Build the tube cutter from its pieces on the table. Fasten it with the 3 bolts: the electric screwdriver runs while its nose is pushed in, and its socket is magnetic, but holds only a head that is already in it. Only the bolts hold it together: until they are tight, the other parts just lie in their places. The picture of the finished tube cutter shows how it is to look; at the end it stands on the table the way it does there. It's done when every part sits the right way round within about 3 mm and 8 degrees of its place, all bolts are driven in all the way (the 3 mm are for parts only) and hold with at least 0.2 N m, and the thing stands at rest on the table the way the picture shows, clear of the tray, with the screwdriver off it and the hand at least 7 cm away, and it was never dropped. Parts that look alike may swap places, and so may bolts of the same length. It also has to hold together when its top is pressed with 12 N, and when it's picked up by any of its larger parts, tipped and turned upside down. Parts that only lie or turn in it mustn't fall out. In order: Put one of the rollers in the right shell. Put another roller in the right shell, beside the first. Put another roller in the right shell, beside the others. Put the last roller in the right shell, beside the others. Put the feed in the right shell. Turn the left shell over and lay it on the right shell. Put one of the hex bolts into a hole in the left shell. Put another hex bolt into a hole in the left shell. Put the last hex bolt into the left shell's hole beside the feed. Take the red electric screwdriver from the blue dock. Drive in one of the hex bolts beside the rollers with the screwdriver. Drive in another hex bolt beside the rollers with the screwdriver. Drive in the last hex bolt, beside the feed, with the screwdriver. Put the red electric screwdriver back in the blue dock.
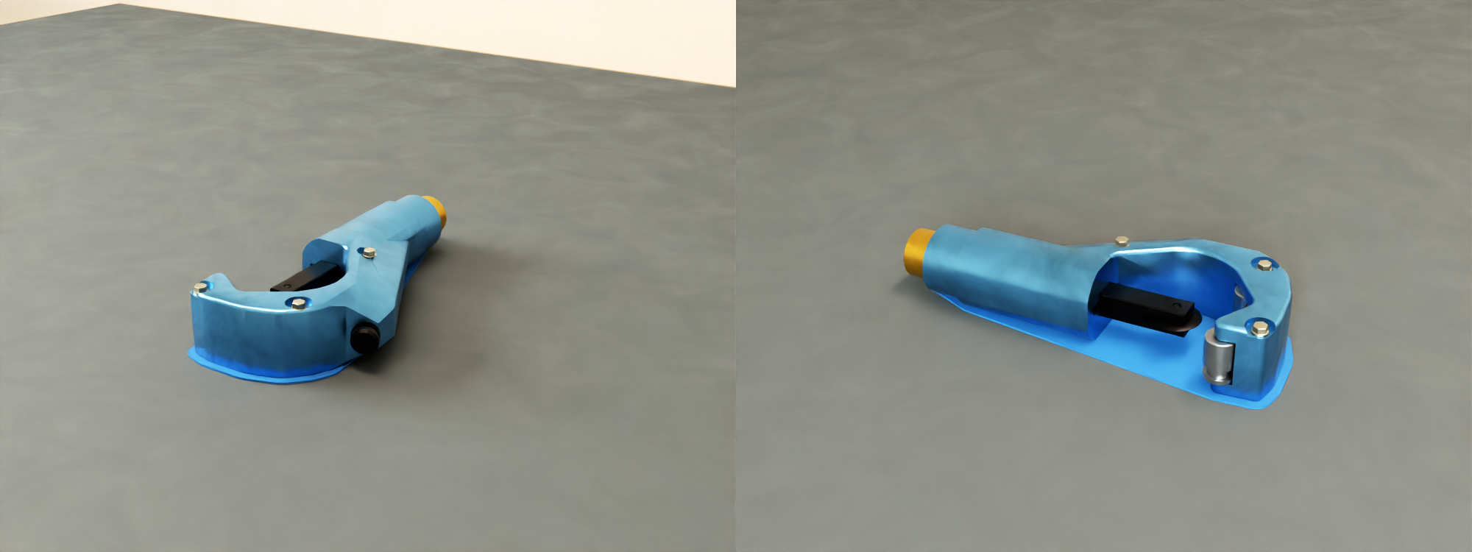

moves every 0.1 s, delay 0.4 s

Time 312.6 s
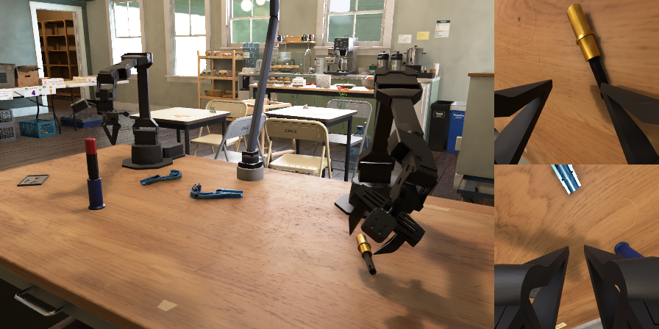C515 R390574582497600502541503409019 L566601452472586544572549451060

hold
hold
hold
hold
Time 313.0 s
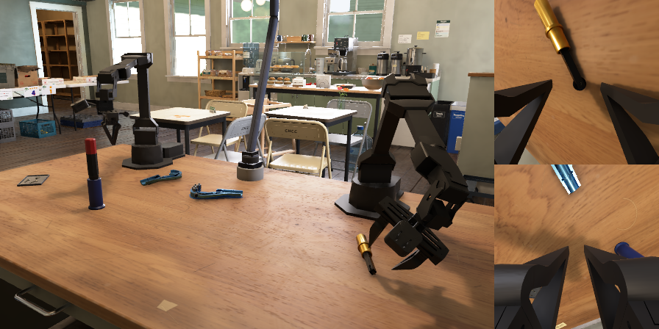C515 R390574582497600502541503409019 L572604446468584544567553448060

hold
hold
hold
hold
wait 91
